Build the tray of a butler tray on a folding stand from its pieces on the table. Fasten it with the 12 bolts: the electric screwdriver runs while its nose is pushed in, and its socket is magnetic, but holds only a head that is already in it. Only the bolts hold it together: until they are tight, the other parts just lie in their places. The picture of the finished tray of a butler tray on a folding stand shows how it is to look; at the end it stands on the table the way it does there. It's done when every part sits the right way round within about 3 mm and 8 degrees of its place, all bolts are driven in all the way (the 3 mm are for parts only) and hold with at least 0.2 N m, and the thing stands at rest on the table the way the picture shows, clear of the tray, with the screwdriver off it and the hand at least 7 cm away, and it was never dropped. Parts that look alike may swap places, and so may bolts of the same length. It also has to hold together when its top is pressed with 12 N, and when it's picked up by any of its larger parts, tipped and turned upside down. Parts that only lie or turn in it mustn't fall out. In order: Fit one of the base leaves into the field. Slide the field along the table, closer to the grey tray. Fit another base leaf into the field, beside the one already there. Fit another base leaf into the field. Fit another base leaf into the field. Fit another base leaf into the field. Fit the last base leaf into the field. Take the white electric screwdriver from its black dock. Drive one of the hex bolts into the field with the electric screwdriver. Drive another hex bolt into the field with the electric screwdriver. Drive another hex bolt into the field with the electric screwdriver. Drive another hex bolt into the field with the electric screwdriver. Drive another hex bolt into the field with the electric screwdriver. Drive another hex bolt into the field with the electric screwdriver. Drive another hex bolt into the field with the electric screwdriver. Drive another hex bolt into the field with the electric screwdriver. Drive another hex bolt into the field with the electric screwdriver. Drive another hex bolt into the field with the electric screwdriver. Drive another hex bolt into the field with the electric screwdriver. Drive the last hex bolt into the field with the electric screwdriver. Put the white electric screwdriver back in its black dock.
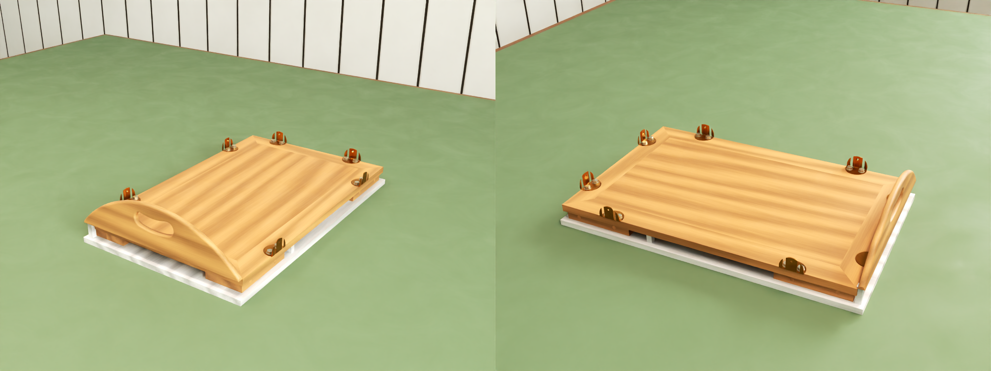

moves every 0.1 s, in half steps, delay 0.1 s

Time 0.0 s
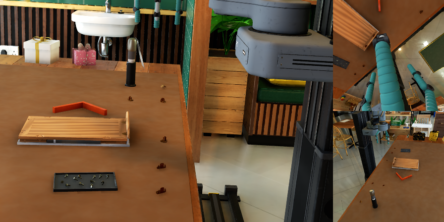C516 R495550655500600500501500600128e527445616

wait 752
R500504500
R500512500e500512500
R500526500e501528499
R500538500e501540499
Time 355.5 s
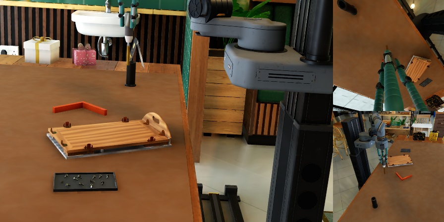C516 R469558724500600500600500493037e503483679

B499570500
B499568500
B499565500
B500561500
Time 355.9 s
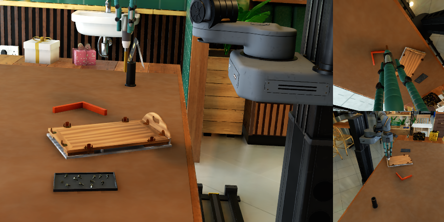C516 R469558693500600500600500493037e503483648

B499556500
B499551500
B500546500
B499540500
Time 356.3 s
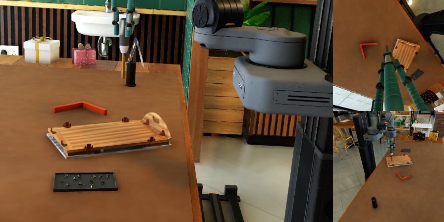C516 R469558669500600500600500493037e502483623

B499532500
B500525500
B500517500
B500509500
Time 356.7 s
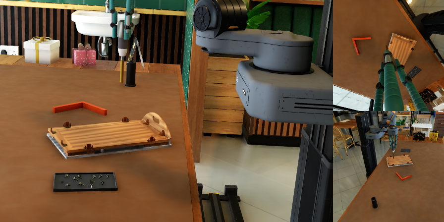C516 R469558656500600500600500493037e503483608

hold
hold
hold
hold
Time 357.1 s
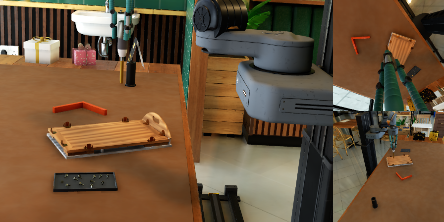C516 R469558655500600500600500493037e503483606

hold
hold
hold
hold
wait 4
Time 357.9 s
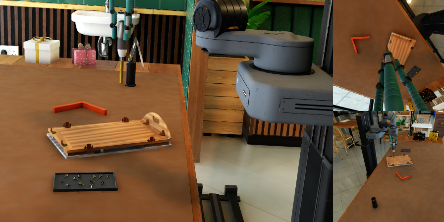C516 R469558655500600500600500493037e503483606

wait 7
R500498494
R499500484
R501502469500502500500
R504506452
R503508434500502500500
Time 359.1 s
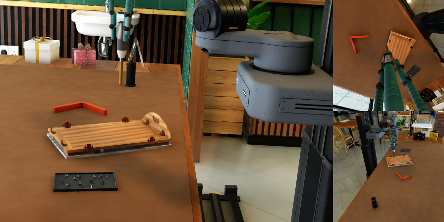C516 R469559651500600500600500493037e503482603

R503510415500504500500
R500508404500504497500
R499504402500504497500
R500504404499504499500
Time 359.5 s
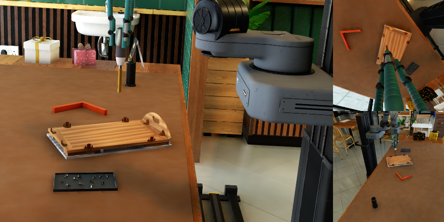C516 R469562634500600500600500490037e505476588

R504506403499504499500
R507506400499504499500
R506508398499504499500
R504510403499504499500
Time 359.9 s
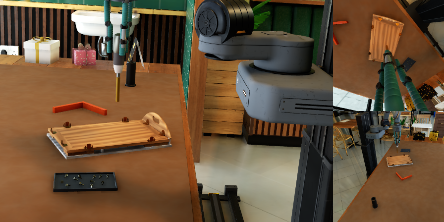C516 R470563613500600501599500487037e508471571

R504514408499504499500
R504518408499504499500
R503518404500504500500
R502518400500504500500
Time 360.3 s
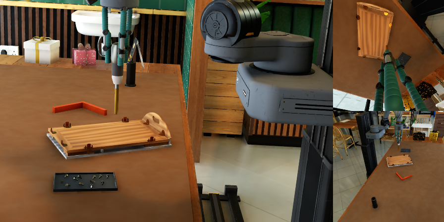C516 R470567592500600500599500484037e511468558

R499518402500504500500
R499520405497504500500
R502520405497504500500
R506516410500504500500
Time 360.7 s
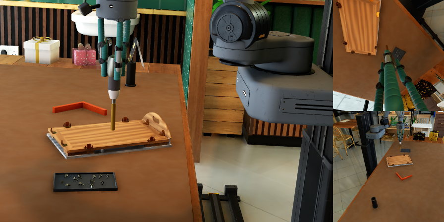C516 R470571571500600501598500481037e514467545

R505512418500504500500
R503508434
R501504455
R499500473
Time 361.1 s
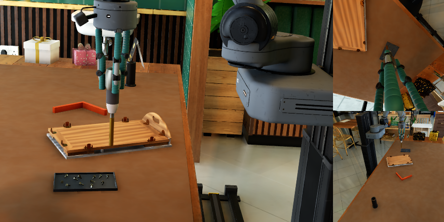C516 R471575553500600501598500478037e516467536

R500498489
hold
hold
R500498500500502500500
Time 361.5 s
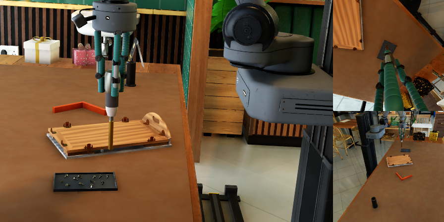C516 R471575550500600500598500478037e517467535

R500498500
hold
hold
hold
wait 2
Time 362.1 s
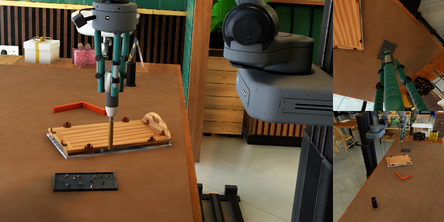C516 R471575550500600500597500478037e517467535

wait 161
R500500500500498500500
R497500497500490500500
R495500494500480500500
R490502493500466500500
R488504490500454500500
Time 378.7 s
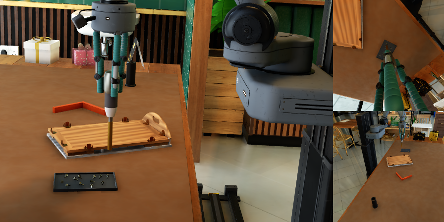C516 R471575549500600500599500485037e516467535

R483502485500444500500e489508494
R481500485499436501500
R482500484499432501500
R479500484500432500500
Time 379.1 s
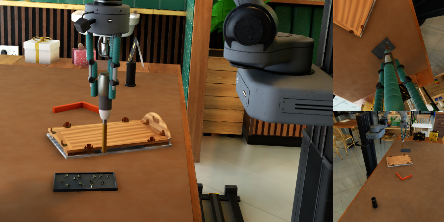C516 R467576546500600500597500526037e514468534

R481500485500432500500
R482502484500434500500
R481502485499434501500
R481500485499432501500
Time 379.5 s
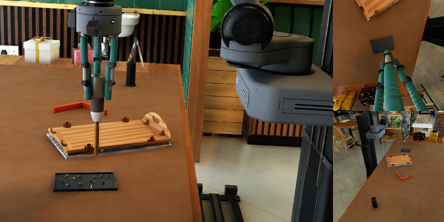C516 R463577543500600500571500570037e510469533

R482500487500432500500
R482502487500432500500
R482504487500432500500
R482506487499432501500
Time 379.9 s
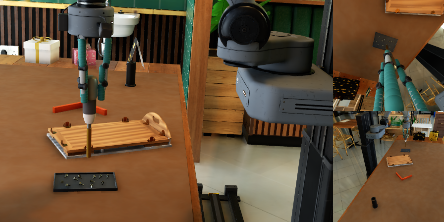C516 R459577540500600500527500596037e507470533

R481508485499432501500
R482510484500434500500
R483512485500434500500
R483512485500432500500e482512492
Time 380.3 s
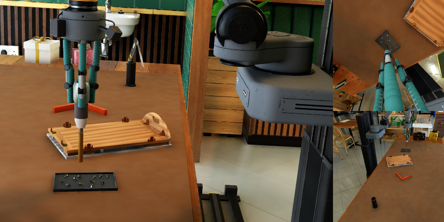C516 R455580537500600500476500597037e502471533

R481510488500432500500
R482508487501432501500
R481510485500432503500
R482508487499436501500
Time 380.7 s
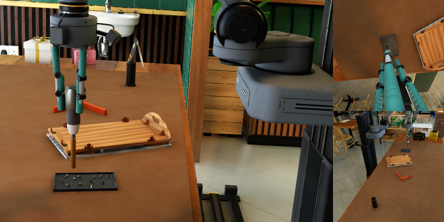C516 R451582534500600500431500573037e498473532

R486506488500444500500
R489504491500452500500
R490500493500466500500
R494498497500480500500
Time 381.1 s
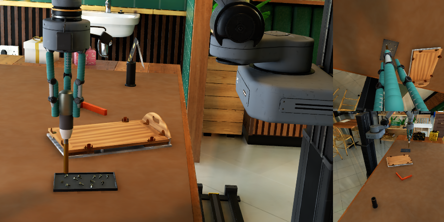C516 R447584531500600500407500537037e495475532

hold
R500498500499498501500
R500498500
hold
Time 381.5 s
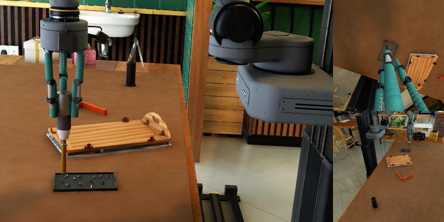C516 R446584531500600500404500528037e494475532

R500498500501500499500
hold
hold
hold
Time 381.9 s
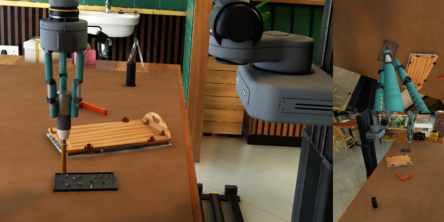C516 R446584531500600500404500528037e494475532

hold
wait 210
R503502500
R506510500
R508518503
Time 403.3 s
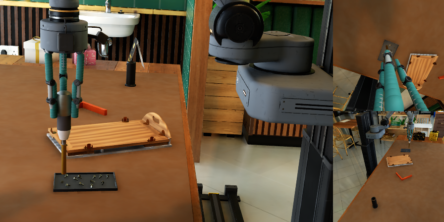C516 R447585531500600500404500528037e494475532

R508524506
R505524506
R504520502
R503512500
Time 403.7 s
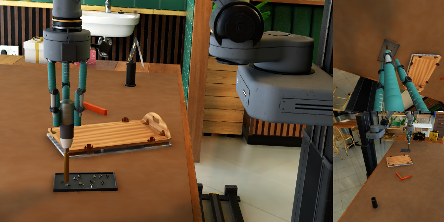C516 R448590532500600500404500528037e492477532

R500506500
R499504501
hold
hold
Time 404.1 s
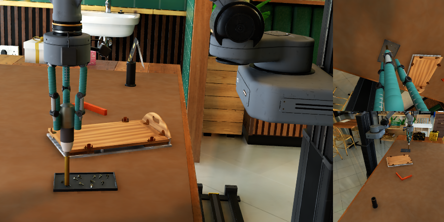C516 R448592532500600500404500528037e491478532

hold
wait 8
R499500499500504500500
R499500499500514500500
R499500499500528500500
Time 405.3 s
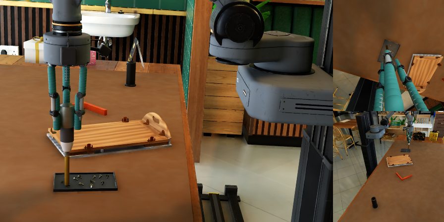C516 R448592532501600500405500531037e491478532

R497500500499550501500
R496500498499566501500
R496500496500574500500
R496500496500578500500
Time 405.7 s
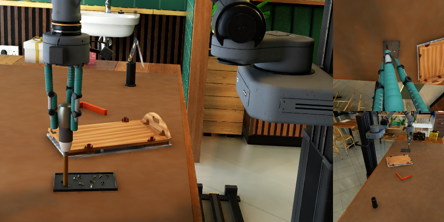C516 R447592531500600500424500565037e491478532

R494500497500580500500
R496500498500580500500
R496500498500580500500
R497500497499580501500
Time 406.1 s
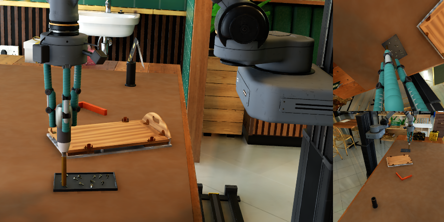C516 R446592531500600500475500597037e491480531

R497500497499582501500e507510490
R497500497500582500500
R497500497500580500500
R496500498500580500500
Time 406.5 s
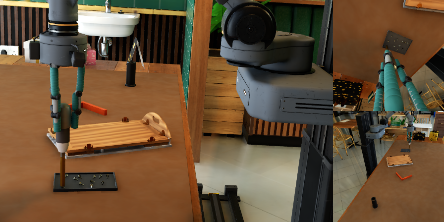C516 R446592530500600499536501593037e492481529

R496500498500580500500
R496500498501580501500
R496500498501580501500
R496500498500576500500
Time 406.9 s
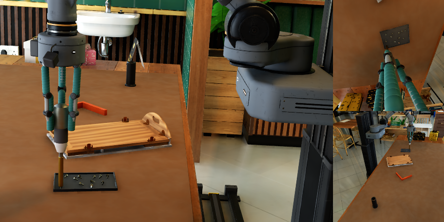C516 R445592530499600500582501557037e493482528

R493500496500566500500
R495500494500552500500
R493500493500530500500
R495500491499514501500
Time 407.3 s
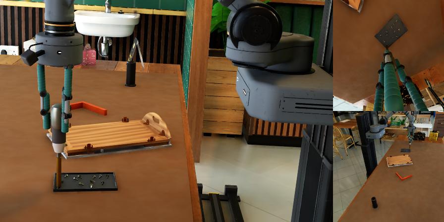C516 R444592529500600500599500515037e493484527

R496500493
R499498496
hold
R500496497
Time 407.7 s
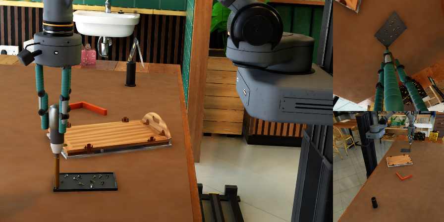C516 R443592528499600500599501512037e492484526

R500492500
R503488503
R508484514493500504500
R515486522487500509500
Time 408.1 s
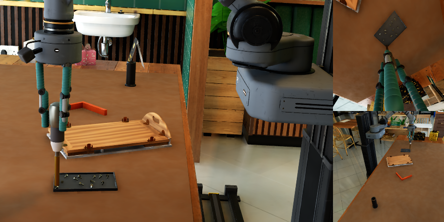C516 R444590528499600499599501512037e493483526

R523492530481500512500
R530500538477500516500
R533506543473500518500
R534510548473500518500
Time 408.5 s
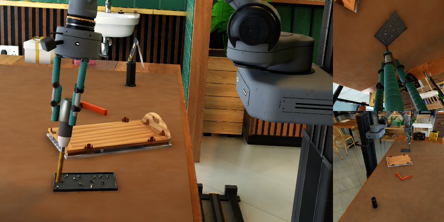C516 R449590535487598483598515511037e500478534

R531512550474500516500
R530516546474498519500e520522571
R530518541474498519500
R529518536474500519500
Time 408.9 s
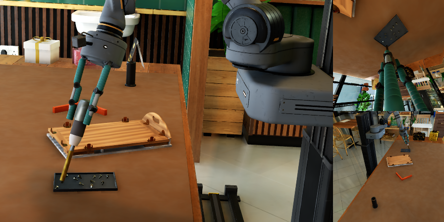C516 R456593545474589464595530506037e505480550

R527522538472500520500
R524528538472498520500
R523530536472498520500
R526532533474500519500
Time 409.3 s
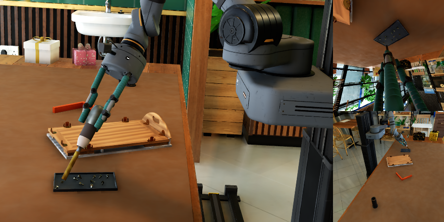C516 R461598553462575446589545499037e507489568

R526534533474500519500e518582593
R524534532474500519500
R520534528475500518500
R516532523478502515500
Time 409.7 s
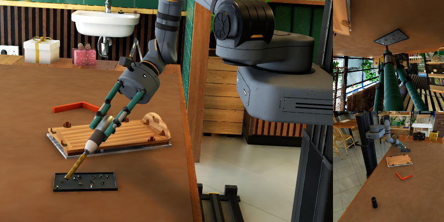C516 R466606560452556432582556489037e510507589

R511522514486502511500
R507512507493500507500
R504504502497500503500
hold
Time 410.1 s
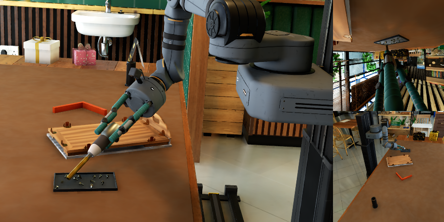C516 R468610563448546428578561483037e513520600

hold
hold
hold
R500498500497498500500
hold
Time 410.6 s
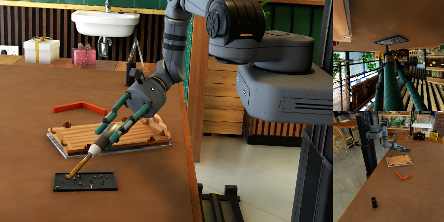C516 R468610563448546428578561482037e513520600

R501500501499500501500
hold
hold
R500498500
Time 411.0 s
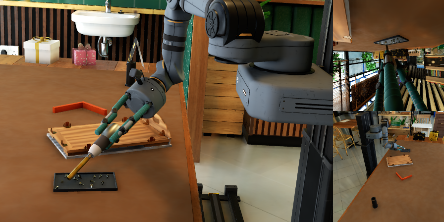C516 R468611563448545427578561482037e513521601

hold
hold
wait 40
R497498500500498500500
R489500500500494500500
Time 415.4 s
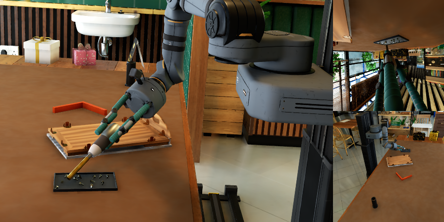C516 R468610563448545427578561482037e513521601

R476502501500486500500
R462506500500478500500
R455508501500478500500
R462508497499482501500
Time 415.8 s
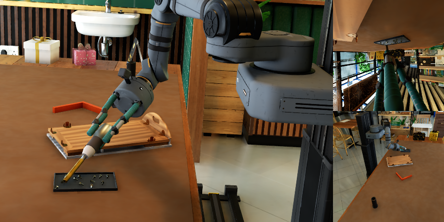C516 R462611563459545421580560493037e505523600

R476504495500488503500
R489504494
R496504496
R500502497
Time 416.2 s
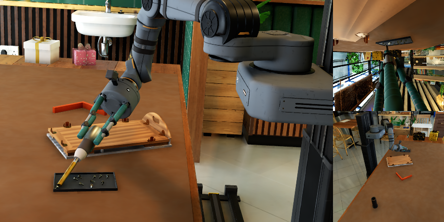C516 R457613562465545418580561499037e498527600

hold
R500500500
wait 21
R500500497
hold
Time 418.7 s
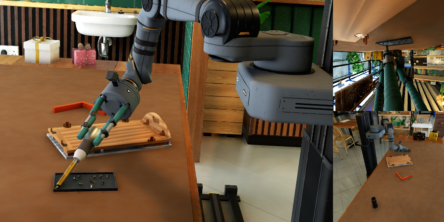C516 R457613561464545418579561498037e498528600

R499498496
R497498494
hold
R499500496499500496500
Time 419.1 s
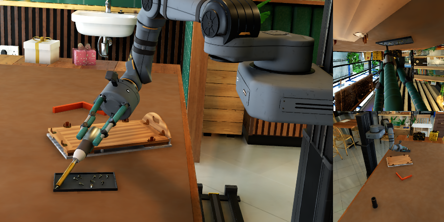C516 R457613560464545418579561499037e498527599

R499500499495506486500
R500500500489512477500
R501500499489514474500
R501500499489514474500
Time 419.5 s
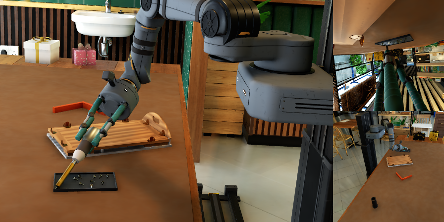C516 R457613560465545418585553492037e497527599

R501500499491514476500
R501500499494510481500
R501500499501498501500
R499502499509488519500
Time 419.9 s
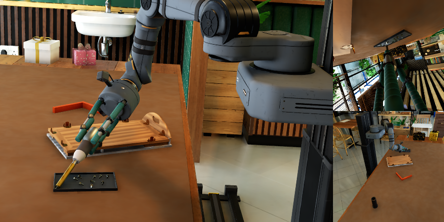C516 R457613560464545418591537481037e497527600

R499500499512486524500
R500500500512486527500
R500500500512486527500
R500500500513486526500
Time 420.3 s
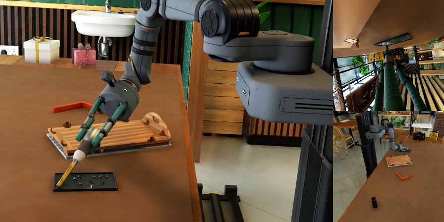C516 R457613560465544418585553492037e497527599

R500498500513486526500
R500498500513486526500e505504490
R500498500511484526500
R501498501511486526500
